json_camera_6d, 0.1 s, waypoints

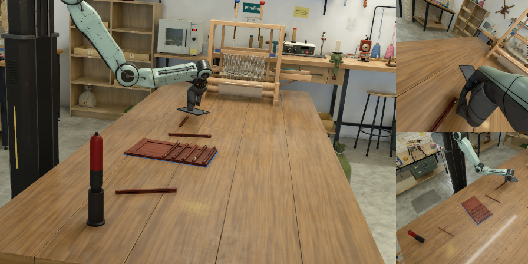R -41 -100 2259, -16 95 26, -7 -27 96, 0, tips 23 49 128, 25 64 130, 8 54 76, -13 52 67. Base. Camera 566, 7 -96 -28
{"arm": {"position": [-0.041, -0.100, 2.259], "rotation": [-0.984, -0.135, -0.114, -0.074, -0.272, 0.959], "gripper": 0.000, "thumb": [0.023, 0.049, 0.128], "index": [0.025, 0.064, 0.130], "middle": [0.008, 0.054, 0.076], "ring": [-0.013, 0.052, 0.067]}, "base": [0.000, 0.000, 0.000]}

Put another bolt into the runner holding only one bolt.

{"arm": {"position": [-0.041, -0.080, 2.193], "rotation": [-0.978, -0.209, -0.010, 0.045, -0.259, 0.965], "gripper": 0.000, "thumb": [0.024, 0.053, 0.126], "index": [0.026, 0.061, 0.128], "middle": [0.008, 0.054, 0.076], "ring": [-0.013, 0.051, 0.068]}, "base": [0.001, 0.000, 0.000]}
